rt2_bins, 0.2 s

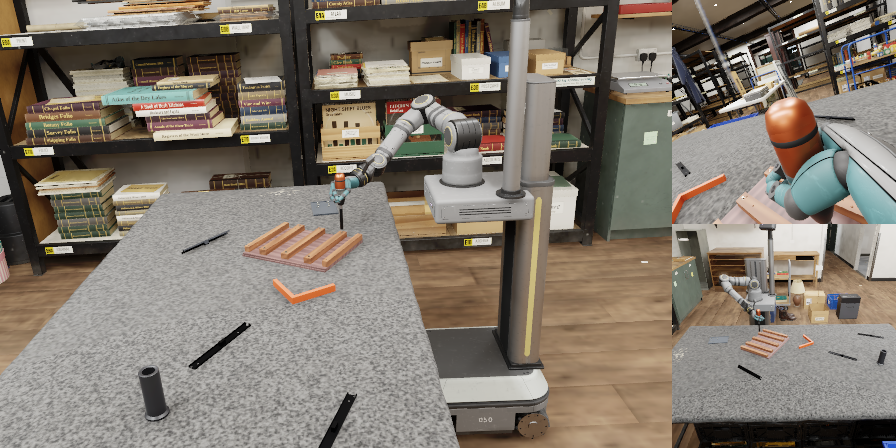R 479 113 157, 17 89 -42, 99 -17 3, 0, tips 13 31 101, 17 38 104, 3 35 101. Base. Camera 423 1842 743, 4 -93 -36, -100 -2 -6

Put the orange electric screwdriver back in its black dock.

0 143 122 142 128 128 117 255 128 128 128 128 128 128 128 128 128 128 128 128
